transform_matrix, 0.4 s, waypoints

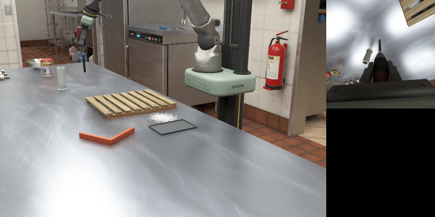R 669 -96 256, 25 -26 -93, 46 88 -12, 35. Base. Camera 1147 1540 455, -46 -84 -30, -88 48 0
matrix: -0.849 0.463 0.254 0.669 0.402 0.879 -0.257 -0.096 -0.342 -0.116 -0.932 0.256; gripper: 0.035
base: 0.000 0.000 0.000

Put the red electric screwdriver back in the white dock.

matrix: -0.852 0.417 0.318 0.727 0.386 0.909 -0.156 -0.241 -0.354 -0.010 -0.935 0.275; gripper: 0.025
